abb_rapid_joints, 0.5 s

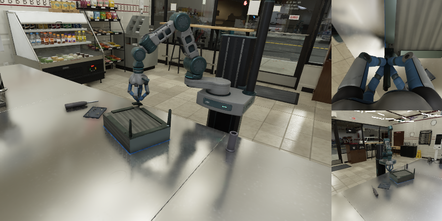R joints 63 -29 19 114 0 47 28, 425 -349 883, 0 0 -100, 45 -89 0, 9, tips 0 -15 153, 16 0 153, 0 13 152, -16 0 153. Torso joints 568. Base. Camera 1331 456 1358, -76 -51 -41, -57 82 5
MoveAbsJ [63.3,-28.7,19.4,114.0,0.0,46.7,28.5], vmax, fine, tool0;
g_MoveTo 9.1;
Set_thumb [0.0,-15.0,152.7];
Set_index [16.2,0.0,153.0];
Set_middle [0.0,13.1,151.5];
Set_ring [-16.5,0.0,152.8];
Set_torso [568.5];
Set_base [0.0,0.0,0.0];

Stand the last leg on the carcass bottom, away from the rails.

MoveAbsJ [63.2,-28.7,19.5,114.1,0.0,46.5,28.5], vmax, fine, tool0;
g_MoveTo 0.0;
Set_thumb [0.0,-13.0,150.9];
Set_index [6.3,1.0,147.9];
Set_middle [0.0,8.5,148.7];
Set_ring [-7.6,1.0,148.5];
